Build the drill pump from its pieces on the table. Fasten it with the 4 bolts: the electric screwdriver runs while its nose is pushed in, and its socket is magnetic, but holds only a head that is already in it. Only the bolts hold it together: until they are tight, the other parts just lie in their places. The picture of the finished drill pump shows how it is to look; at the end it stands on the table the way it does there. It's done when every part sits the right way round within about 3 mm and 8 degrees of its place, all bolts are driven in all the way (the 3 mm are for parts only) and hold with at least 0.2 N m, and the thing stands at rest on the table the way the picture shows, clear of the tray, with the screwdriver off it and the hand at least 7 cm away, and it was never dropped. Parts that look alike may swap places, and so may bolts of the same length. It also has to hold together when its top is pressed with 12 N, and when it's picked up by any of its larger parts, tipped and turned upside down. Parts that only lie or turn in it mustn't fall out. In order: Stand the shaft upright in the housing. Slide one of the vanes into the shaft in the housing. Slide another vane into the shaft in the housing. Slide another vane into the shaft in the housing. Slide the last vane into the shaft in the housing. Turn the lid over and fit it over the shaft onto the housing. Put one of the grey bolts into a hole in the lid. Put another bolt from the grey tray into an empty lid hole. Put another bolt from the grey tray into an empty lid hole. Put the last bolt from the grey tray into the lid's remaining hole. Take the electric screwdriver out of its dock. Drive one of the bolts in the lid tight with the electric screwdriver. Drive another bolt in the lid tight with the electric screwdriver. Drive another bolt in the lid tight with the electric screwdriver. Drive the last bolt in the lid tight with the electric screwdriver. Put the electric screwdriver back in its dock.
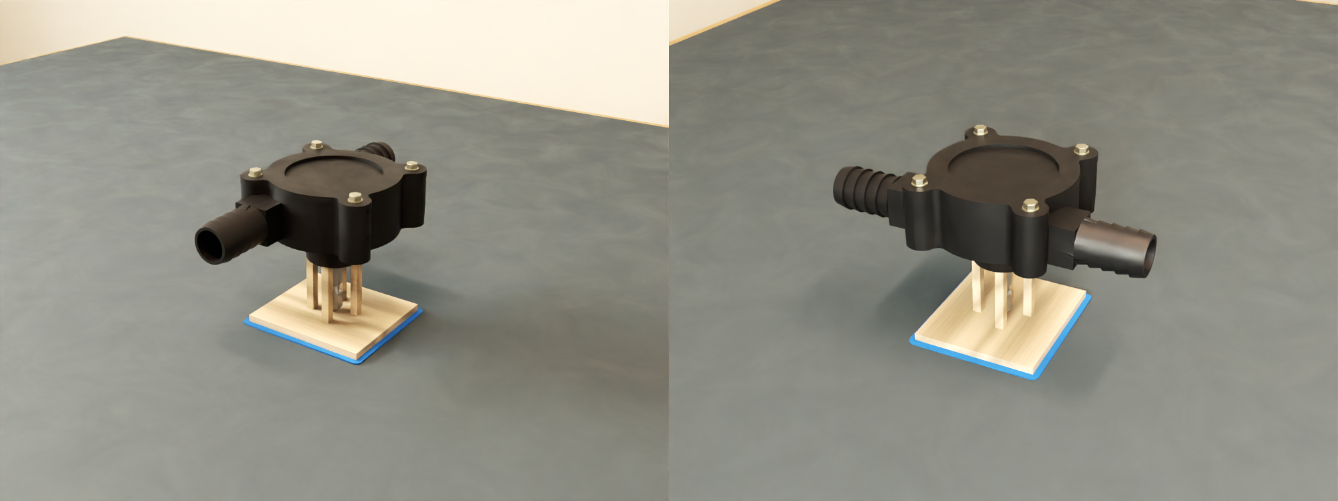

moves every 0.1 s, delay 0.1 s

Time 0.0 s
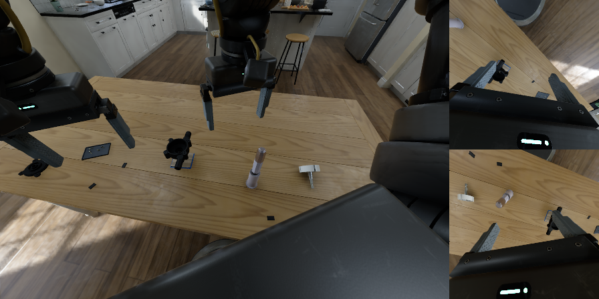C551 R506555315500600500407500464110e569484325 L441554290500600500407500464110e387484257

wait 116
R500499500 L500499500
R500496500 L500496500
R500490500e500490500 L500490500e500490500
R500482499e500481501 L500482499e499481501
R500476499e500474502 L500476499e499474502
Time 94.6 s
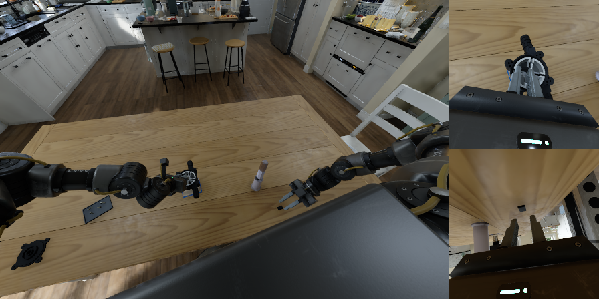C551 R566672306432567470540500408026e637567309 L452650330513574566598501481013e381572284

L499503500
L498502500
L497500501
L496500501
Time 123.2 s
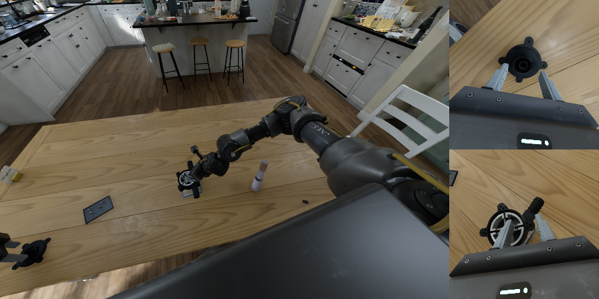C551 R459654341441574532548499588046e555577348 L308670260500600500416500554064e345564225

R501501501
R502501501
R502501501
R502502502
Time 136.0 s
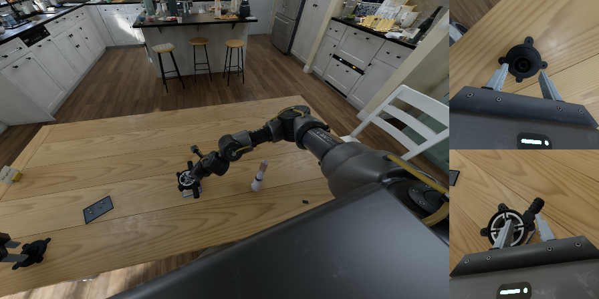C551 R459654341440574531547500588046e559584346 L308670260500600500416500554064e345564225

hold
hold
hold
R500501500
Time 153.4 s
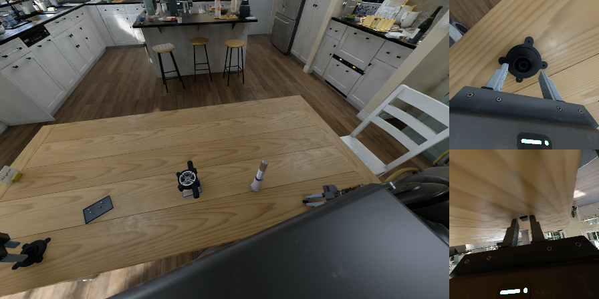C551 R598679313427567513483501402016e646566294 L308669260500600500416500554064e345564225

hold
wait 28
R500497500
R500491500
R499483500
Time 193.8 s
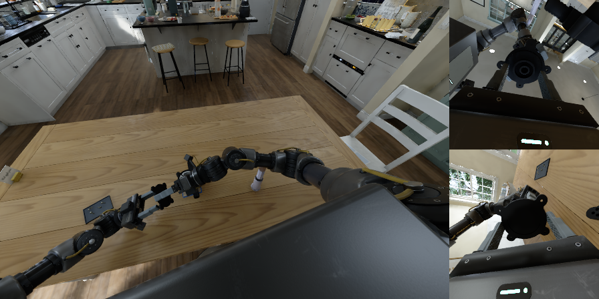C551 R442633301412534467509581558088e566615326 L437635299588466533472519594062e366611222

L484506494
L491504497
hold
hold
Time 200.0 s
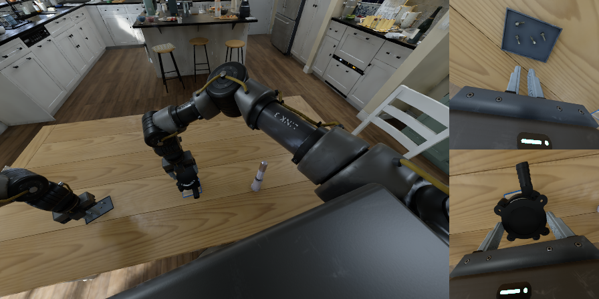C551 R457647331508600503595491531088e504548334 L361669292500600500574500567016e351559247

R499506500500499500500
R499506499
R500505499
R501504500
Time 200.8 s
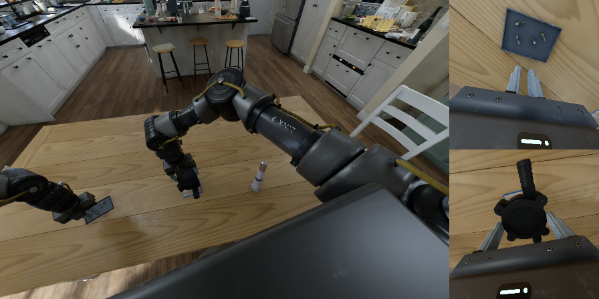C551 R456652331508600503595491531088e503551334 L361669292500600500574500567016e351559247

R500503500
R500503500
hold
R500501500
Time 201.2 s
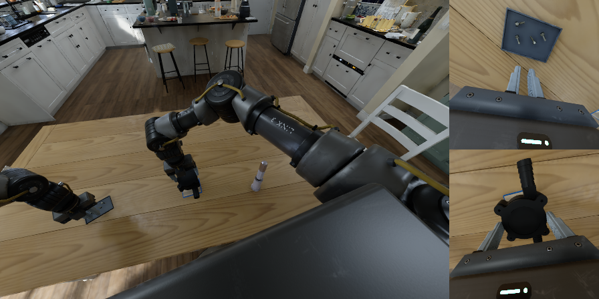C551 R456653331508600503595491531088e503552333 L361669292500600500574500567016e351559247

R499501499
R499502499500500501500
R499502499500500502500
R500503500499500503500
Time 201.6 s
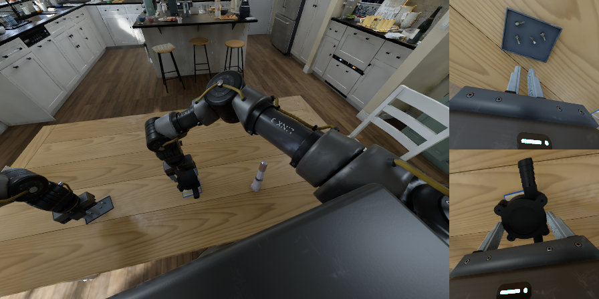C551 R456653331507600503595492531088e503553334 L361669292500600500574500567016e351559247

R501503500499500504500
R501503500499500504500
R500500500500500499500
hold
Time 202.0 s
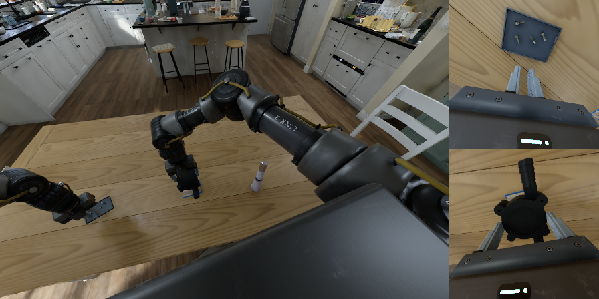C551 R456653331503600501595496532088e506553336 L361669292500600500574500567016e350559247

hold
hold
hold
hold
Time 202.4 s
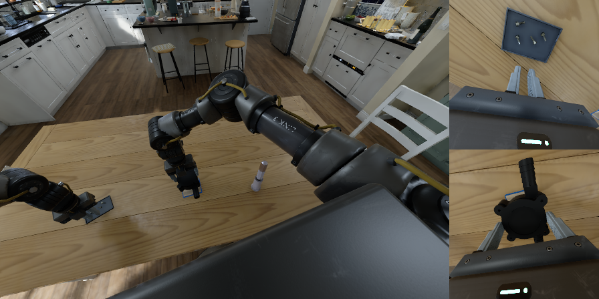C551 R456653331505600502595495532088e505553335 L361669292500600500574500567016e351559247

R500499500501500499500
R500496500501500498500
R501493500501500498500
R502492500501500498500
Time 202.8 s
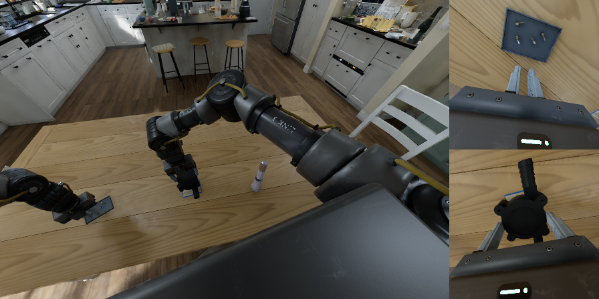C551 R456652331507600503595493532088e504552334 L361669292500600500574500567016e351559247

R502493500
R501496500500500499500
hold
hold
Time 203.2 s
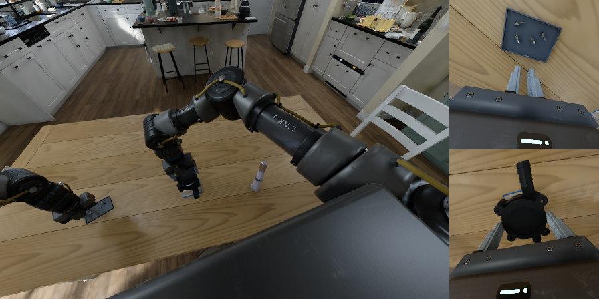C551 R456650331508600503595491531088e503550334 L361669292500600500574500567016e350559247

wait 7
R500500500
R500501500500501500500
R500502500
R500503500
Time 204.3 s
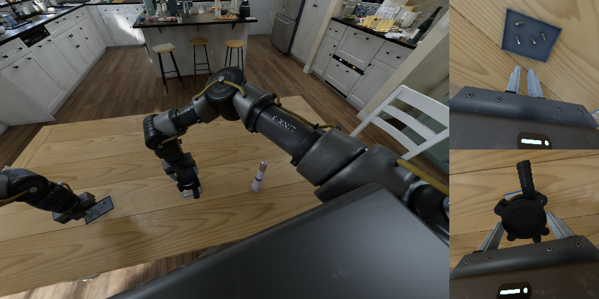C551 R456650331509600503595491531088e503551334 L361669292500600500574500567016e351559247

R500503501
R500504500
R500504500
R500503500
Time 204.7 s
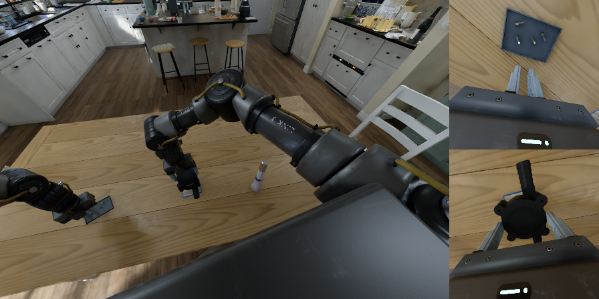C551 R456652331509600503595491531088e503552333 L361669292500600500574500567016e351559247

R501502500
R501502500
R500501500
R498501499
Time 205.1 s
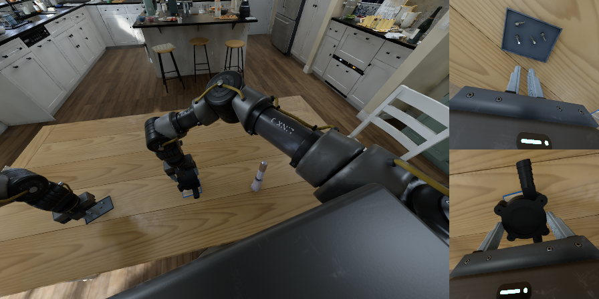C551 R456653331509600503595491531088e503553333 L361669292500600500574500567016e351559247

R498501499500500501500
R499502499500500502500
R500502500499500504500
R501503500499500505500
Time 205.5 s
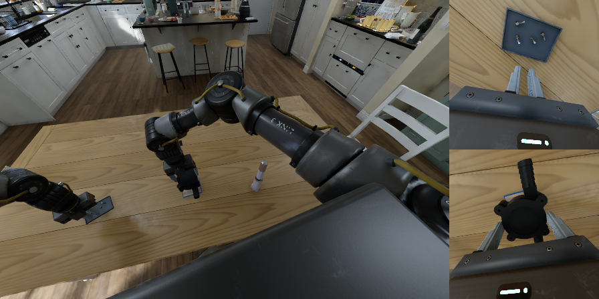C551 R456653331507600503595492531088e503553334 L361669292500600500574500567016e351559247

R500500500500500499500
R500499500501500496500
hold
hold
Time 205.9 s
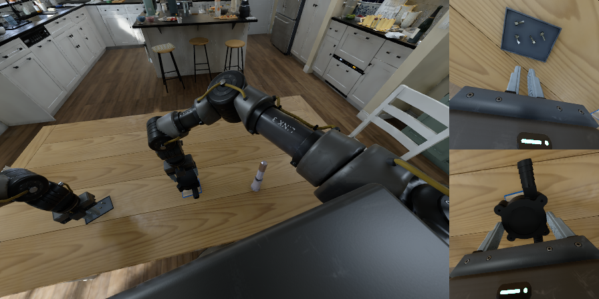C551 R456653331507600503595493531088e503553334 L361668292500600500574500567016e350559247

hold
hold
hold
R500497500
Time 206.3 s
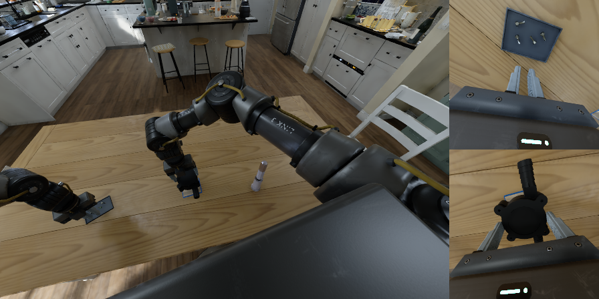C551 R456653331507600503595492531088e503553333 L361668292500600500574500567016e350559247

R500494500
R501492501
R502493501
hold
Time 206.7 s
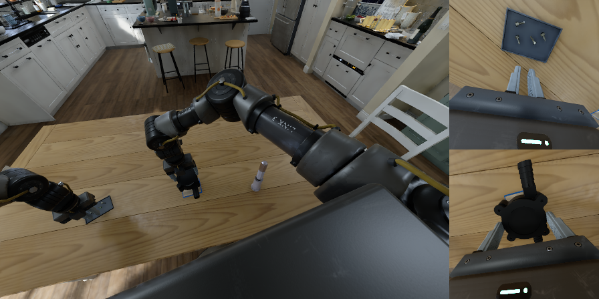C551 R456651331507600503595492531088e504551334 L361669292500600500574500567016e351559247

hold
hold
R500499499
hold
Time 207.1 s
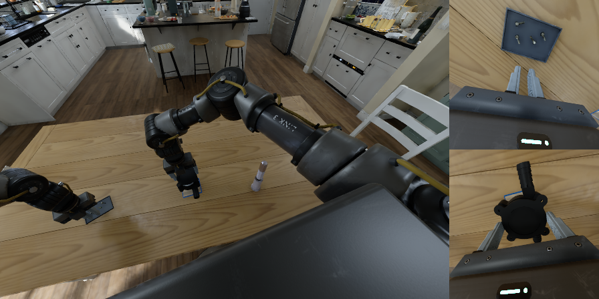C551 R456650331507600503595492531088e504551334 L361669292500600500574500567016e351559247

hold
hold
hold
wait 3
R501501500501499499500
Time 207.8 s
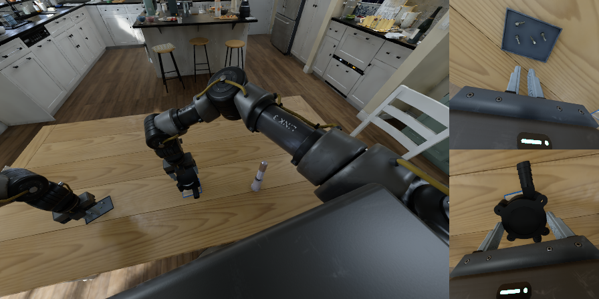C551 R456650331507600503595492531088e504551334 L361669292500600500574500567016e351559247

R501502499
R500503499
R500503500
R500504500
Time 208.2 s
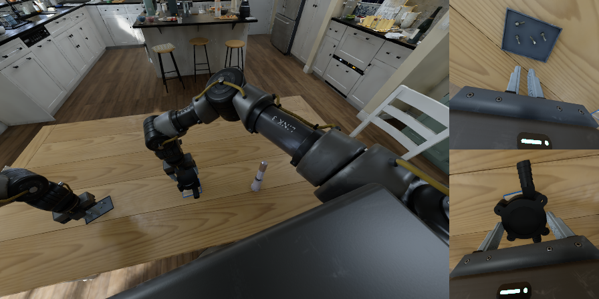C551 R456651331508600504594491531088e503551334 L361669292500600500574500567016e351559247

R501504500
R501503500
R500502501
R500502500
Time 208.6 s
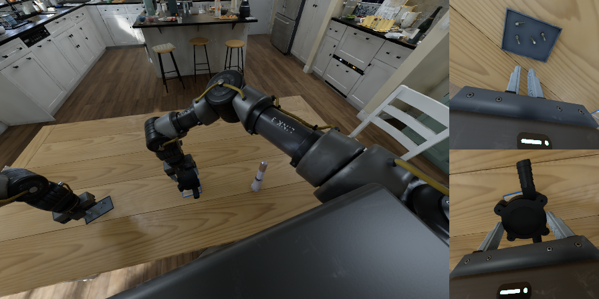C551 R456652331508600504595491531088e503552333 L361669292500600500574500567016e351559247

hold
R499500499
R498501500499500501500
R499501500499500502500
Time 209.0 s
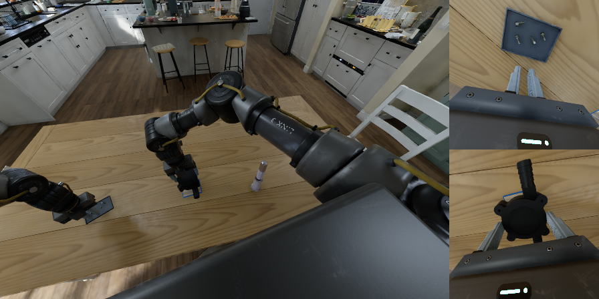C551 R456653331508600504595491531088e503553333 L361669292500600500574500567016e351559247

R500502500499500503500
R501502500499500504500
R501502500499500505500
R502503500499500504500
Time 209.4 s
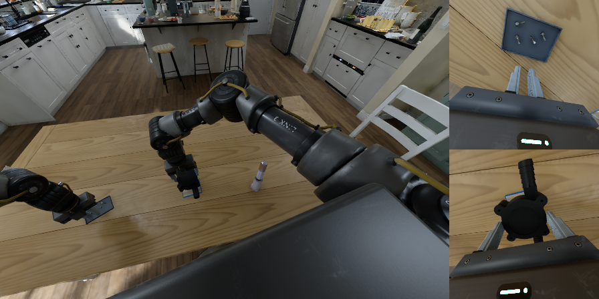C551 R456653331504600502595496532088e505553335 L361669292500600500574500567016e350559247

R501503500499500503500
R501504500
R500500500
hold
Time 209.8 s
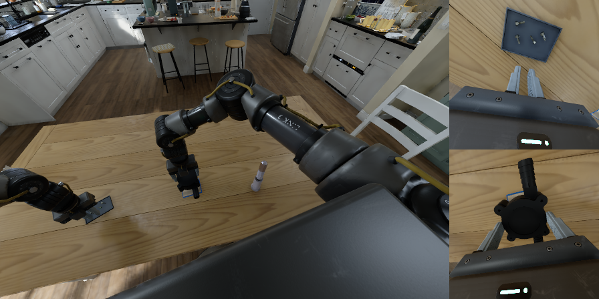C551 R456653331500600501595500532088e509554338 L361669292500600500574500567016e350559247

hold
hold
hold
hold
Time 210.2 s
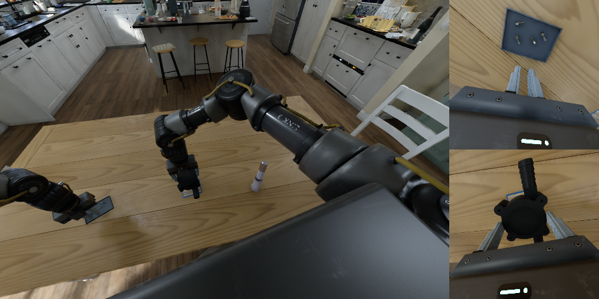C551 R456653331500600501595500532088e509553338 L361669292500600500574500567016e351559247

R501500500
R501498500500500499500
R501496501501500497500
R500494501502500495500
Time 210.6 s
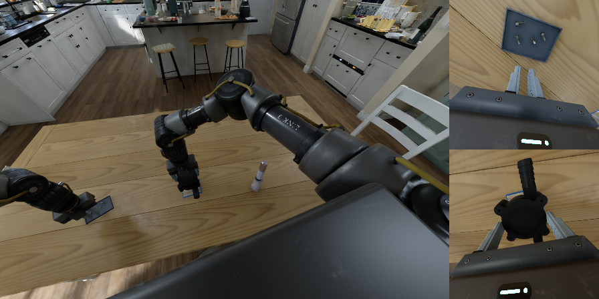C551 R457653331501600501595499532088e509553337 L361669292500600500574500567016e351559247

R500492500502501495500
R500493499501501496500
R501495500501500497500
hold
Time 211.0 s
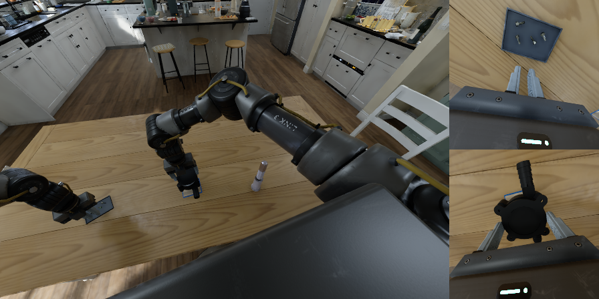C551 R457650331507600503595492531088e505551335 L361669292500600500574500567016e351559247

hold
R500500500
hold
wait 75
R500497500
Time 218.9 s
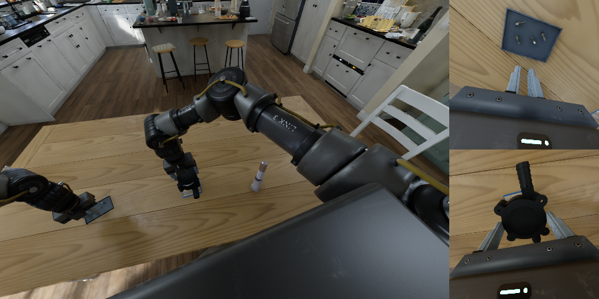C551 R457650331508600504595491531088e504551334 L361669292500600500574500567016e351559247

R501493500
R505490497
R511491493
R521494487
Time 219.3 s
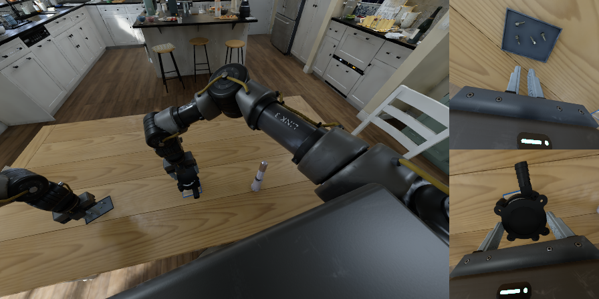C551 R458647331508600504595491531088e505549335 L361669292500600500574500567016e351559247

R531496481
R538497477
R537498477
R531499481
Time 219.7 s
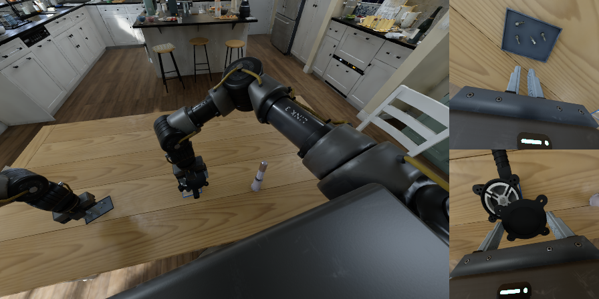C551 R470646323508600504595492531088e513548340 L361669292500600500574500567016e351559247

R521499486
R511499493
R505500497
hold
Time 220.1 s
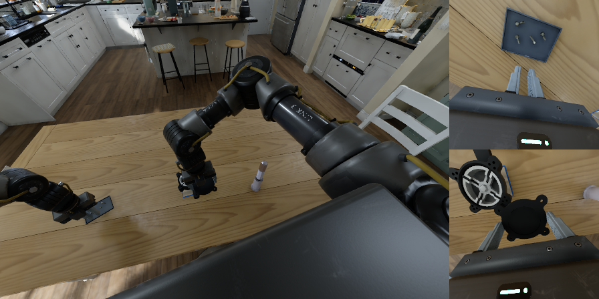C551 R478646318508600504595491531088e518548343 L361669292500600500574500567016e351559247

hold
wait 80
R501499501 L502499500500501500530
R504498503 L506498502499505499500
R509497507 L513497504499511497500
